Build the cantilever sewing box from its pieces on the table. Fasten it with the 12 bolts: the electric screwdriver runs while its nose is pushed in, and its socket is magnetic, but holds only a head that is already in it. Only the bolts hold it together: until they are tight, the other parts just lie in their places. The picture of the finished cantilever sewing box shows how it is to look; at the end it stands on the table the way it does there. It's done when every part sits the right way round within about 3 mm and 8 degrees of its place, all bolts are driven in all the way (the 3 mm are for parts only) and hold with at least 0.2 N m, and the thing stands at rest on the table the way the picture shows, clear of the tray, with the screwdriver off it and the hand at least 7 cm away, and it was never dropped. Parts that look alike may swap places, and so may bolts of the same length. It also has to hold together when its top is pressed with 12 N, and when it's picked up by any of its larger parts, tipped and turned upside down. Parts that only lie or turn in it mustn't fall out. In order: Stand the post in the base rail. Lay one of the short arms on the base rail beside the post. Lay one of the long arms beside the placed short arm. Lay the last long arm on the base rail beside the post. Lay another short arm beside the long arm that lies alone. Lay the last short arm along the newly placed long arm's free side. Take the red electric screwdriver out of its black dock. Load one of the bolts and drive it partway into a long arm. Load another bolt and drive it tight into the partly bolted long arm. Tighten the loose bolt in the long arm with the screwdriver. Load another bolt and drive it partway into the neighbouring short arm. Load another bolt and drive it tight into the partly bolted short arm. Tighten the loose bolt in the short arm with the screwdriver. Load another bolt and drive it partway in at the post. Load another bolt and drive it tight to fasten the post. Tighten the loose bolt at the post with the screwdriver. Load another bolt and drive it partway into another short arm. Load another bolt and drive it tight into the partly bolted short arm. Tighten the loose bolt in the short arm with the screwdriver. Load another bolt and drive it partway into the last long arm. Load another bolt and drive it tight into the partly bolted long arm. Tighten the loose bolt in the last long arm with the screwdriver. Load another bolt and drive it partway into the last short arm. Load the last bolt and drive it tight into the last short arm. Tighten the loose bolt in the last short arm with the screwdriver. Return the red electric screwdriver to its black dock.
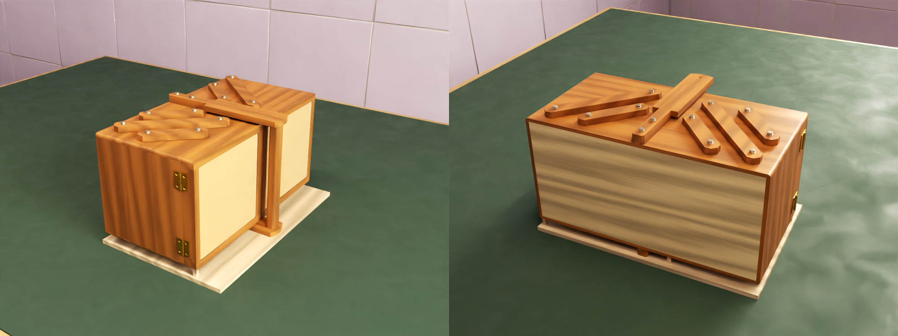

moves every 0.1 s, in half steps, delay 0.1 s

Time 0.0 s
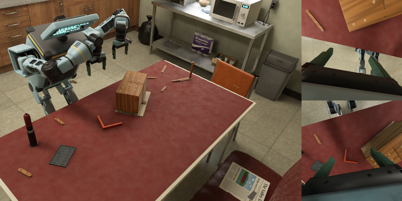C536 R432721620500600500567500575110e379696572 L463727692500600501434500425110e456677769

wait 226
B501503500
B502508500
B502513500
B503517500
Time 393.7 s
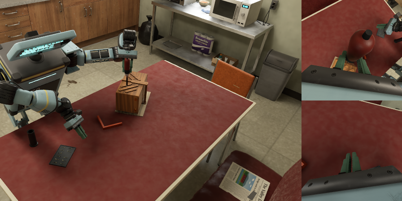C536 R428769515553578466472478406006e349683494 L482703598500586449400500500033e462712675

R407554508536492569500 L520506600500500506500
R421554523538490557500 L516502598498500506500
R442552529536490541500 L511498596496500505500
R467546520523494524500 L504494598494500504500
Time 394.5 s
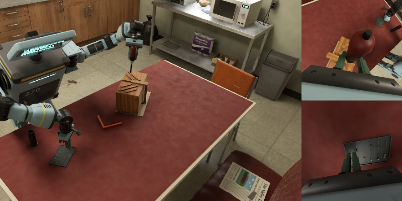C536 R405789518500600499488499401006e345697486 L487704642494583444400493500033e439705707

L484498599486496497500
L480500597485494494500
L479506595486492492500
L480518582488494493500
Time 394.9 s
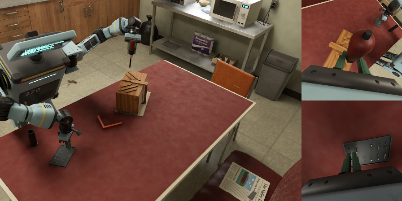C536 R405789518500600499488499401006e345697486 L484704661497577437400494498033e421700719

L482530564489496494500
L490534537
L499530515498498499500
L501518503
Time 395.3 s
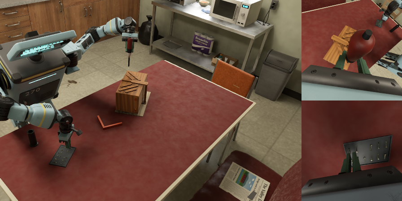C536 R405789518500600499488499401006e345697486 L480710678504571429400500494033e408703724

hold
hold
hold
hold
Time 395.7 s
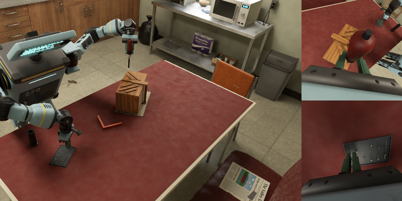C536 R405789518500600499488499401006e345697486 L480712678505571430400499493033e407703725

hold
hold
hold
hold
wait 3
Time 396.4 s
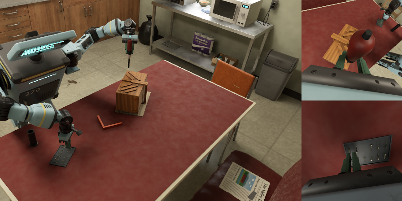C536 R405789518500600499488499401006e345697486 L480712678504571430400499493033e407703725

hold
hold
hold
hold
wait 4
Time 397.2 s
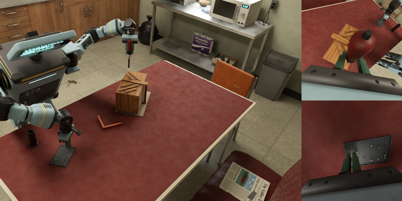C536 R405789518500600499488499401006e345697486 L480712678504571430400499493033e407703725

hold
hold
hold
hold
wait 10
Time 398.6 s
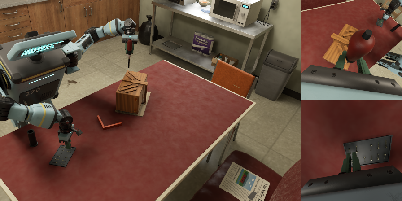C536 R405789518500600499488499401006e345697486 L480712678504571430400499493033e407703725

hold
hold
hold
hold
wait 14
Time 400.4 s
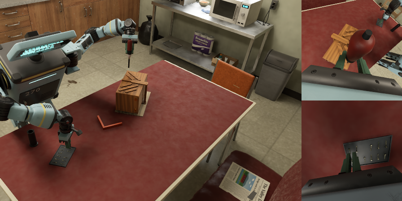C536 R405789518500600499488499401006e345697486 L480712678504571430400499493033e407703725

hold
hold
hold
hold
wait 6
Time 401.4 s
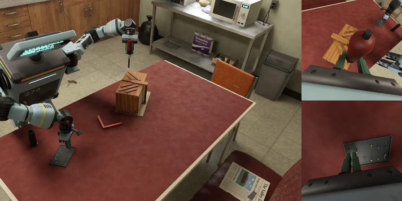C536 R405789518500600499488499401006e345697486 L480712678504571430400499493033e407703725

hold
hold
hold
hold
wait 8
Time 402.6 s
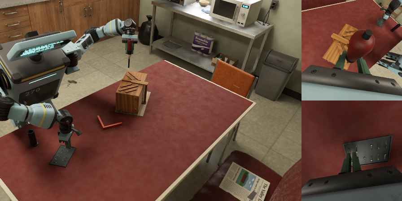C536 R405789518500600499488499401006e345697486 L480712678504571430400499493033e407703725

R499504502 L499500502
R501506503 L500500504
R503506503 L502502505
R503506503500502500500 L505506504
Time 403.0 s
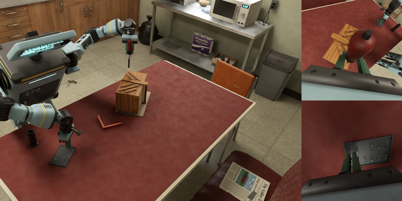C536 R405790518500600499488499401006e346698486 L480712678504571430400499493033e407703725

R501508503 L506508502
R501508503500502500500e505498504 L506508502
R501506503 L506506502
R502504501 L504504501
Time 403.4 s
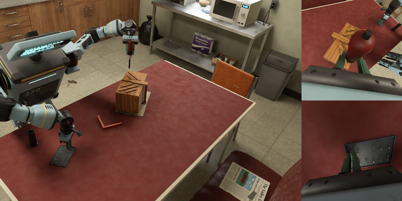C536 R406791519500600499487499401006e347698487 L482714679504571430400499493033e408703725

R500506500 L502504501
L500502500
R500502500 L499502502
R501502498 L499502502
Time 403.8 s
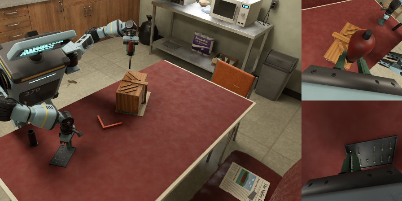C536 R406792519500600499487499401006e347699487 L482715679504571430400499493033e408704725

R500502500 L500502500
R500502500 L501502496
R501502503 L501502498
R502502501 L502502501
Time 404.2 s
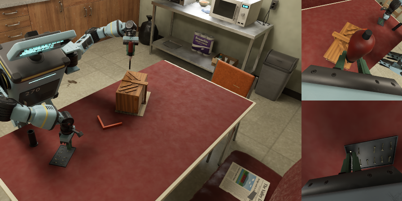C536 R406793519500600499487499401006e348699487 L482716679505571430400499493033e408704725

L499502502
R501502498 L496502500
L496502499
R500504500 L497500497
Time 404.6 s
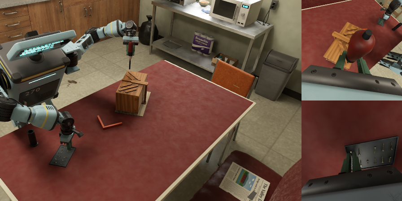C536 R406793519500600499487499401006e348699487 L482716679505571429400500493033e408704725

L500500496
R499506502 L500500494
L501500496
R499508502 L503500499
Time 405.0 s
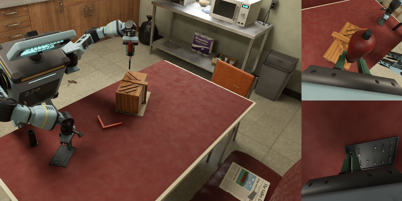C536 R406793519500600499487499401006e348700487 L482716679505571430400500493033e407704725

L502502501
L497502501
L497504501
hold
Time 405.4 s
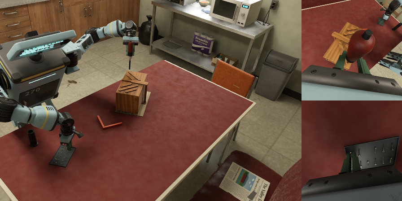C536 R406794519500600499487499401006e348700487 L482716679505571430400500493033e407704725

R499502502 L500504500
hold
hold
hold
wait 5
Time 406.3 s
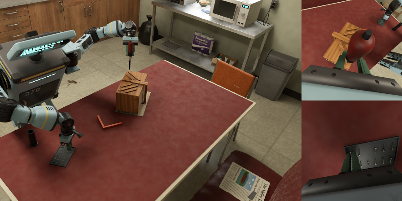C536 R406794519500600499487499401006e348700487 L482716679505571430400500493033e407704725

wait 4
L500500500
L499496502
L496494500
L489492500
R499502502 L490492498
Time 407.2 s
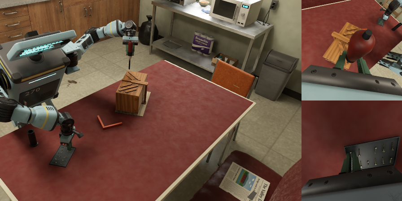C536 R406794519500600499487499401006e348700487 L481715679504571430400499493033e407704725

hold
hold
hold
hold
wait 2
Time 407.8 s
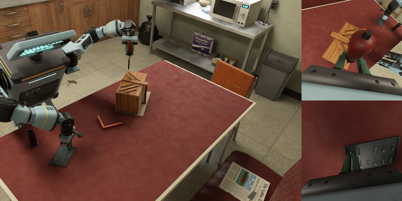C536 R406794519500600499487499401006e348700487 L480715679504571430400499493033e406704725

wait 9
L499498502
hold
hold
hold
hold
hold
hold
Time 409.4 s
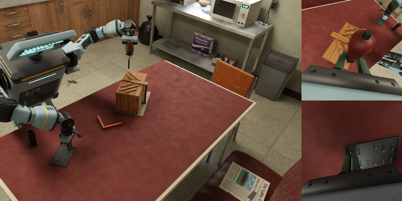C536 R406794519500600499487499401006e348700487 L480715679504571430400499493033e406704725

hold
hold
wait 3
L504500500
L511504500
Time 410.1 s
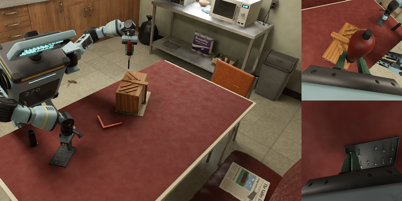C536 R406794519500600499487499401006e348700487 L480715679505571430400499493033e406704725

L511504500
L506504500
hold
hold
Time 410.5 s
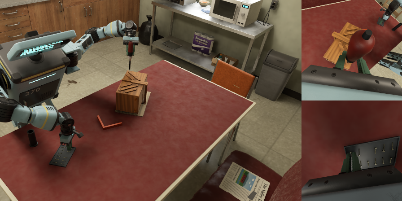C536 R406794519500600499487499401006e348700487 L482716679504571429400499493033e408704725

hold
L499502502
hold
L497500501
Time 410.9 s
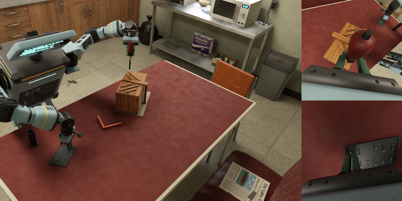C536 R406794519500600499487499401006e348700487 L482716679505571429400500493033e408704725

L498500499
L499502497
L500502496
L501502496
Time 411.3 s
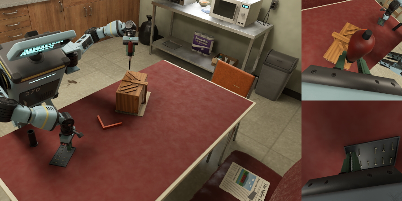C536 R406794519500600499487499401006e348700487 L482716679505571430400500493033e407704725

L503502499
L504502501
L504502501
L502502501
